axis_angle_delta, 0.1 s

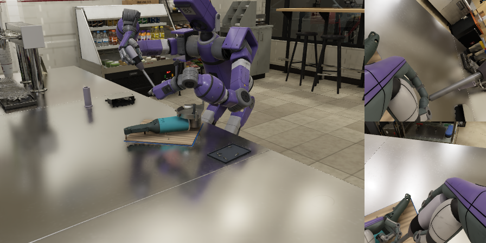R 567 -77 309, -15 56 -81, 91 -24 -33, 29, tips 15 23 124, 24 67 125, 6 67 125, -10 43 55. L 536 3 177, -45 -86 -24, -84 33 43, 0, tips 16 -39 106, 19 -51 108, 7 -45 63, -10 -43 56. Base. Camera 1630 1075 572, -72 -60 -34, -63 77 -2

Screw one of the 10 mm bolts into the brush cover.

right position: -0.1 0.3 -0.4; rotation: 0.00 0.57 0.82 0.1; gripper: 1.5; thumb: 0.4 3.0 -1.0; index: -0.3 -1.6 -0.5; middle: 0.0 -1.4 -0.5
left position: 0.0 -0.1 0.3; rotation: -0.76 -0.61 -0.20 0.2; gripper: 0.0; thumb: 0.1 -1.2 -0.8; index: 0.3 1.2 -0.9; middle: 0.0 0.0 0.0; ring: -0.1 0.0 0.0
base: 0.0 0.0 0.0
